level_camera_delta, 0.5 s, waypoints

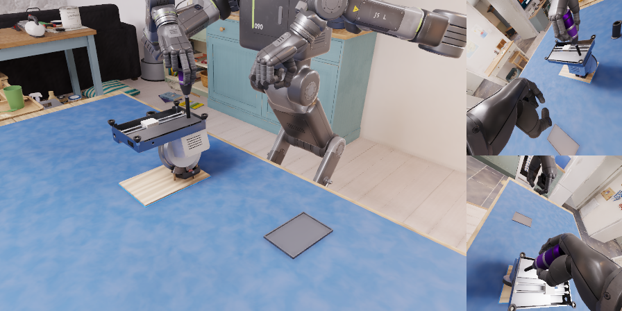R -129 315 998, 6 100 2, 41 -1 -91, 27, tips 13 28 124, 25 70 125, 6 71 125, -10 43 56, -22 42 51. L 90 299 845, 0 100 0, 99 0 17, 3, tips 18 -33 106, 18 -60 108, 7 -43 74, -10 -40 66, -22 -39 59. Base. Camera 621, 0 49 87, 100 0 0

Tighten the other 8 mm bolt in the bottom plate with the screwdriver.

R501511501501498500486t505532487i497485496m499484495r500500500l500500500 L500500500500500500499t500500500i500501500m499500500r500500499l500500500 B500500500
